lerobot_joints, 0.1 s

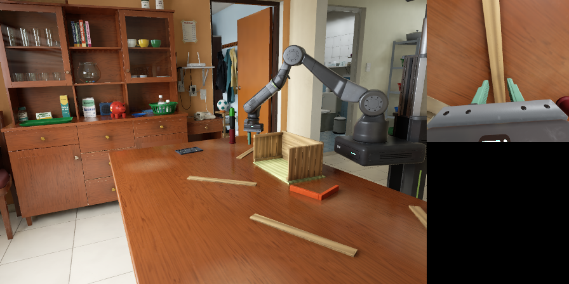R joints 34 65 65 0 50 -89, 535 -393 801, 0 0 -100, 82 -57 0, 40. Torso joints 483. Base. Camera 917 1234 1210, -8 -97 -23, -100 9 -3
{"j1.pos": 33.5, "j2.pos": 64.5, "j3.pos": 65.2, "j4.pos": 0.1, "j5.pos": 50.5, "j6.pos": -88.8, "grip.pos": 37, "t1.pos": 483.5, "forward.pos": 0.0, "left.pos": 0.0, "turn_left.pos": 0.0}

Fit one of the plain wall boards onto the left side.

{"j1.pos": 33.5, "j2.pos": 66.7, "j3.pos": 65.3, "j4.pos": 0.1, "j5.pos": 48.0, "j6.pos": -88.8, "grip.pos": 37, "t1.pos": 483.5, "forward.pos": 0.0, "left.pos": 0.0, "turn_left.pos": 0.0}
